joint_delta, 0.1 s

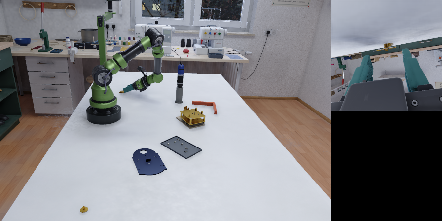R joints -19 53 33 111 19 67 19, 88 348 32, -83 31 -46, -36 -93 0, 50. Camera 222 -1189 571, 7 91 -41, 100 -5 4

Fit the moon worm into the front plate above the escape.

R496503501502505492501497
